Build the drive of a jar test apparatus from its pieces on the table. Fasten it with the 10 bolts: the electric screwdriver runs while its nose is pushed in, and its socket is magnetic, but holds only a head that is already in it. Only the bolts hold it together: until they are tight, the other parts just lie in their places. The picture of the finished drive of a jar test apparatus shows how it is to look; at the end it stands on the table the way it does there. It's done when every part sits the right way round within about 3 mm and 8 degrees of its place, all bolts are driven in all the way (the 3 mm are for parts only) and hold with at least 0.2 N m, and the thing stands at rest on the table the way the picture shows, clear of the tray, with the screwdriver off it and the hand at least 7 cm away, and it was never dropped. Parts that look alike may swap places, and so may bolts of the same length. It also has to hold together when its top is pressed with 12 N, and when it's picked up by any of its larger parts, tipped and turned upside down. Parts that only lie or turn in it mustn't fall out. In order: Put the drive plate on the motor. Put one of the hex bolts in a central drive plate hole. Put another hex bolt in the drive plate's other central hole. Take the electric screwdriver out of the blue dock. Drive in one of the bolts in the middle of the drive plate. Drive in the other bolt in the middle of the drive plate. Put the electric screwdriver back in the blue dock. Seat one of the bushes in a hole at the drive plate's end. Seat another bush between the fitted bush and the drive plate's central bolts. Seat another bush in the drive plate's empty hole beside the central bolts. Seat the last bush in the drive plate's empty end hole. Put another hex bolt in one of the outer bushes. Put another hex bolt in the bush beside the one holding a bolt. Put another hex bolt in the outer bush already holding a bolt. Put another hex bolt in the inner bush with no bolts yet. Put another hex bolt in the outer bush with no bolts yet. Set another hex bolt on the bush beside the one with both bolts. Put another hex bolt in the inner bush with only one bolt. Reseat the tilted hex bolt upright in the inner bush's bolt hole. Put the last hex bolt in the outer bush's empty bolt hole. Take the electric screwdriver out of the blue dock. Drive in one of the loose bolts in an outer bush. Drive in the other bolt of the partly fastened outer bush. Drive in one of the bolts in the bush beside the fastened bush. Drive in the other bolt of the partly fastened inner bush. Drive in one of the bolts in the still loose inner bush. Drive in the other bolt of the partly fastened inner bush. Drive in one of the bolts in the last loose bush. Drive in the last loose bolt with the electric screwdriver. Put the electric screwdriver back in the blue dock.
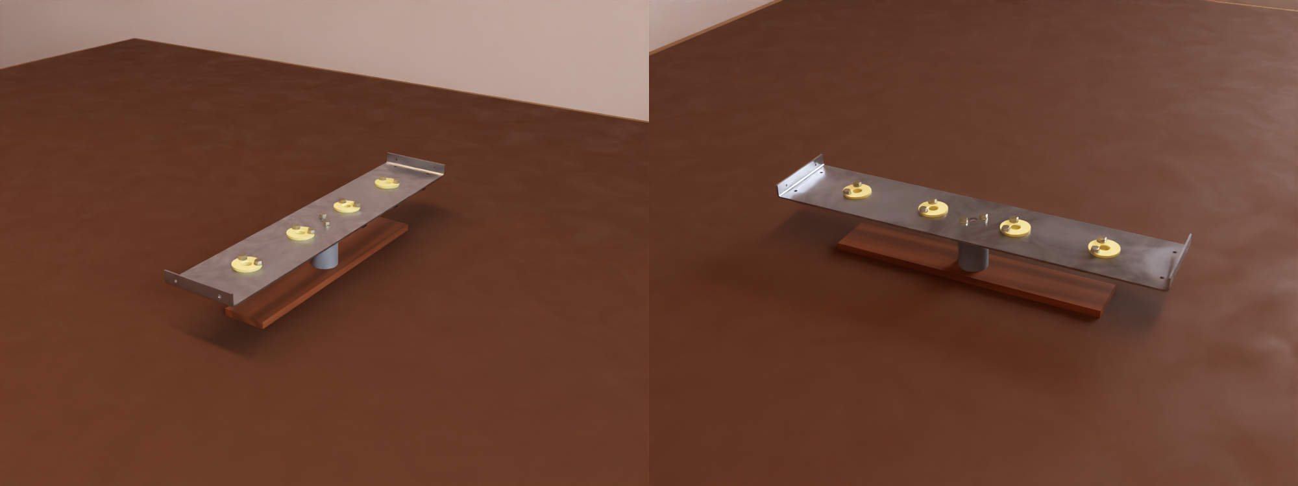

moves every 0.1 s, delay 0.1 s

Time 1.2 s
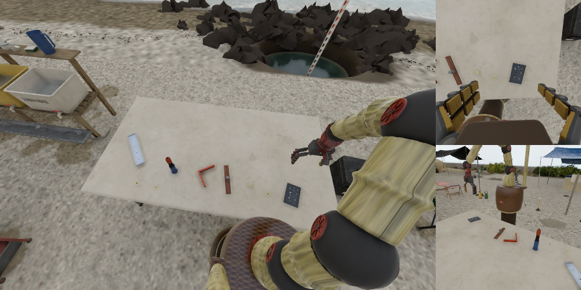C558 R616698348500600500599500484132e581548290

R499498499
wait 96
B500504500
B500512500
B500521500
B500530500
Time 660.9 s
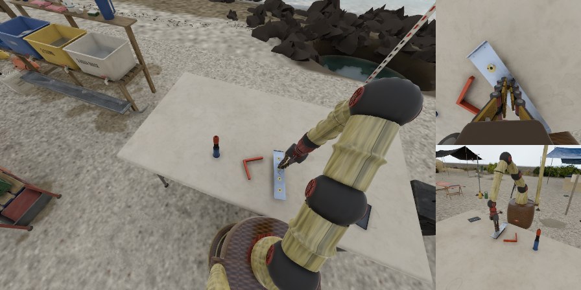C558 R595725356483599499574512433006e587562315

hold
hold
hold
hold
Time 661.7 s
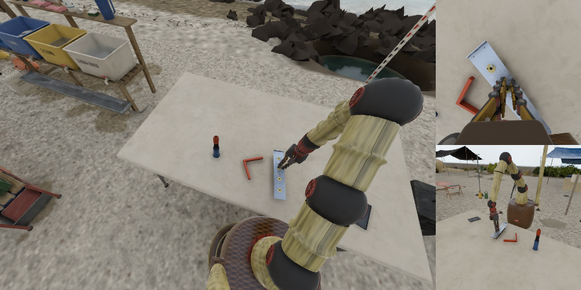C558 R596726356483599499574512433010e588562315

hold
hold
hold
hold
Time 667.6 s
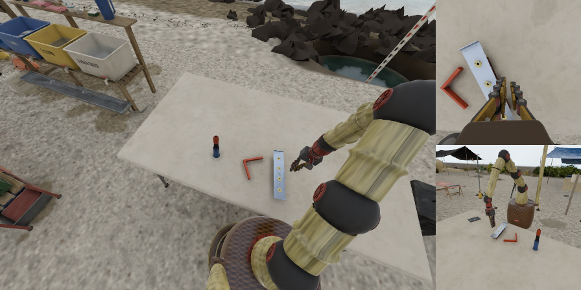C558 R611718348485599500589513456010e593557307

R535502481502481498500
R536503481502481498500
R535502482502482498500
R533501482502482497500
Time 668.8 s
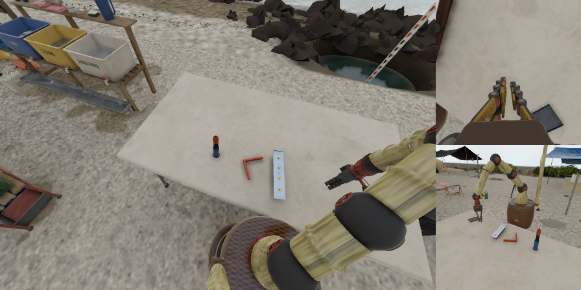C558 R658723325492600500592507538010e617564293

R536502483501482498500
R535502483501481497500
R534501483501481497500
R534501482501481497500
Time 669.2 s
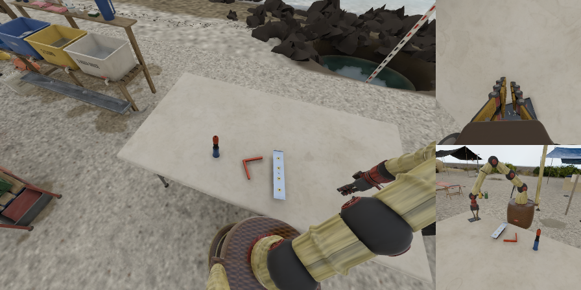C558 R673725318495600500578504562010e625568288

R534501481501481498500
R534502482500482498500
R533505483500483497500
R531507484500483497500
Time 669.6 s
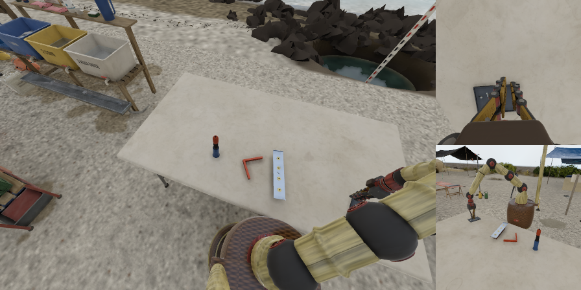C558 R689726311498600500558502581010e632573283

R524511486500486498500
R517513490500490498500
R508513495500495499500
R503511499
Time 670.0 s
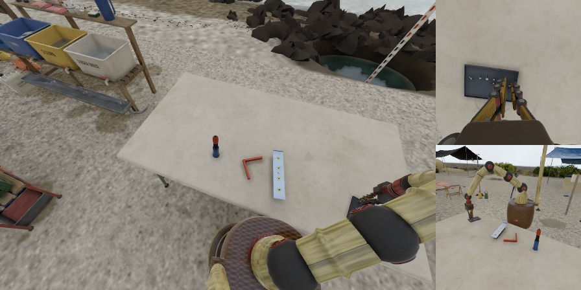C558 R699732306500600500542500591010e637580280

R499506500
hold
hold
R499498499
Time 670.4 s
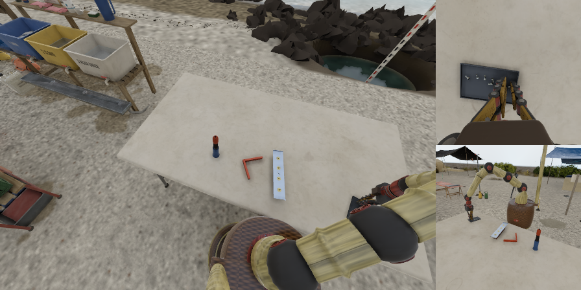C558 R699735306500600500542500591010e639582280

hold
hold
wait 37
R500499499500502500500
R500501499500505499500
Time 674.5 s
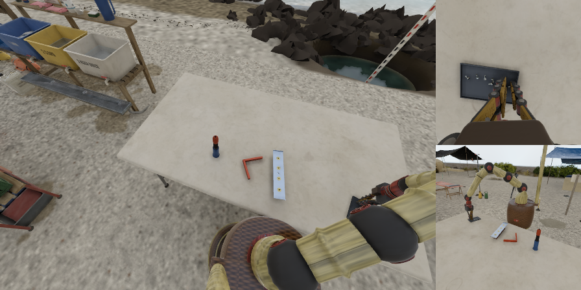C558 R699735306500600500542500591010e639582280

R500503500500505499500
R499505500
R499504499
hold
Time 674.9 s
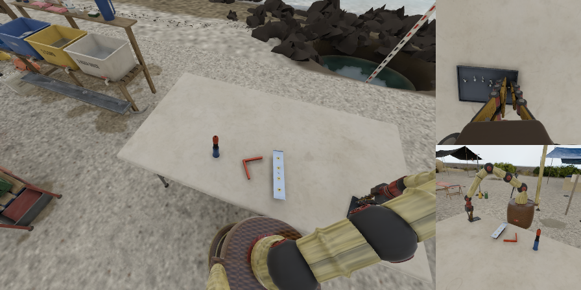C558 R699737307501600500547500588010e640584281

R498499499501500500497
hold
hold
R499499499
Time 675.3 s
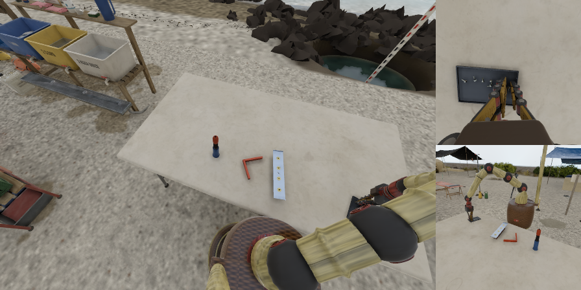C558 R699737307500600500547499588010e640584281

R499496499500500500497
R499499499
hold
hold
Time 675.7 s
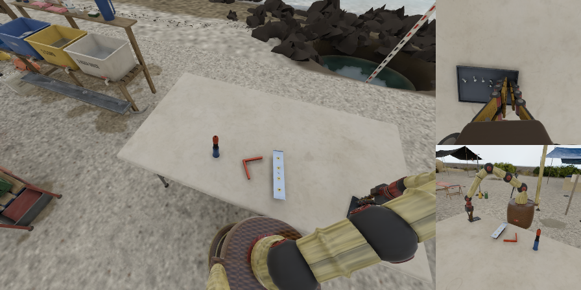C558 R699737306500600500547500588006e640584280

hold
hold
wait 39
R499497500500501500500
R498492501500503500500
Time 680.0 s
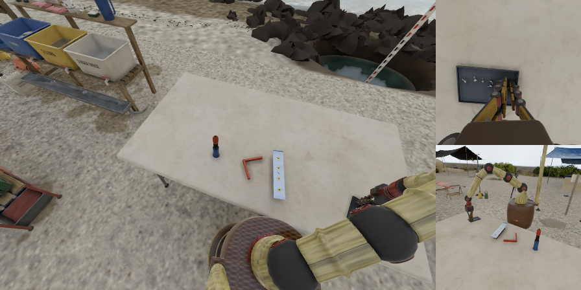C558 R699737306500600500547500588006e640584281

R498488502500506500500
R497490504500512500500
R496495505500516500500
R496498507500518500500
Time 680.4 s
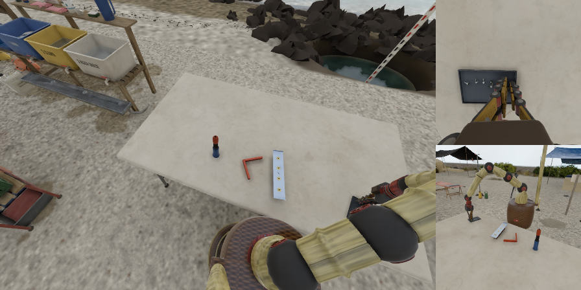C558 R699734308500600500556500583006e639582281

R497498507500518499500
R497498507500518499500
R496497507500518500500
R496497506500518500500
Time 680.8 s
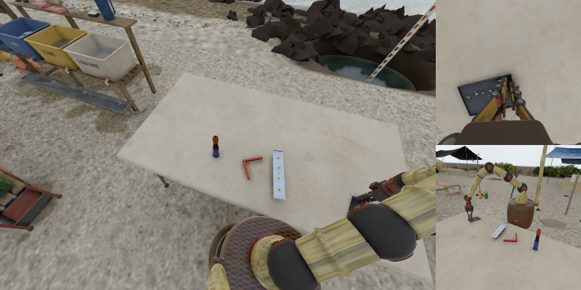C558 R697734311501600500575500566006e638582283

R496498506501518500500
R496498506501518500500
R496498506500518500500
R496498506500518500500
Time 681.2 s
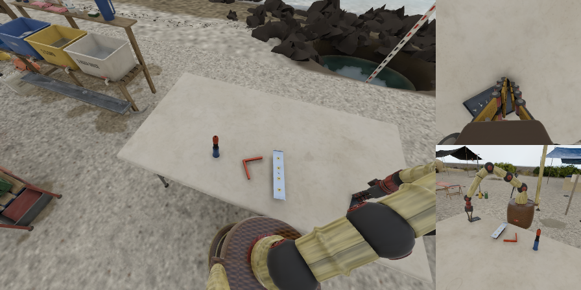C558 R696734314500600500590500543006e637582284

R496499506500517500500
R496499505500514500500
R497500504500510500500
R498502502
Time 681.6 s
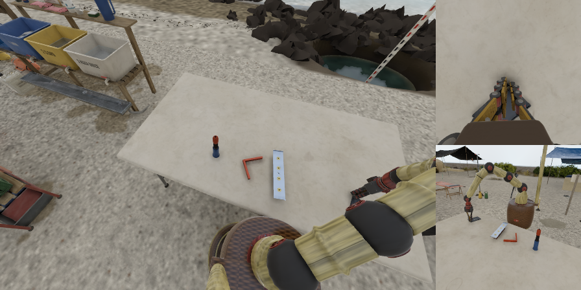C558 R694734317500600500598500520006e636582286

R498503500501502500500
hold
R499499499
hold
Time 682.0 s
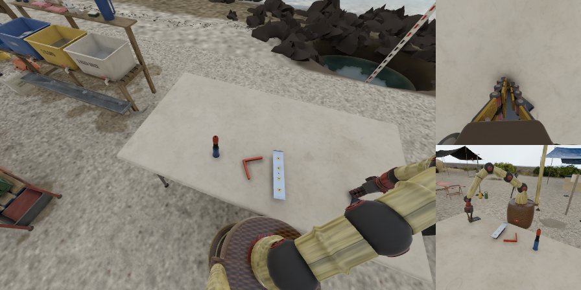C558 R694736317500600500599500515006e636583286

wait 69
R499498500
hold
hold
hold
hold
hold
hold
hold
hold
hold
hold
hold
hold
hold
hold
hold
hold
R499498499500500499504
hold
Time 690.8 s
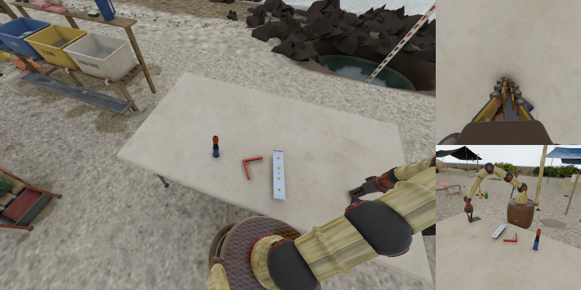C558 R694736317500600500599500515006e636584286

hold
hold
hold
hold
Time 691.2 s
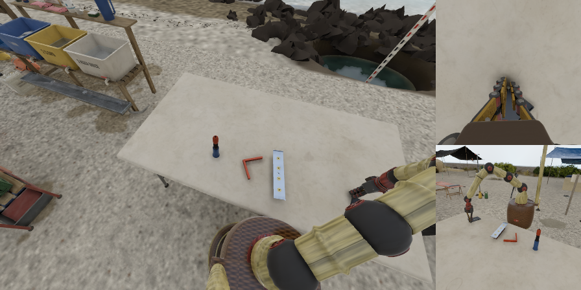C558 R694736317501600500599499515011e636583287

hold
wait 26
R499497500499500500503
R499494500497500500500
R499492499494501500500
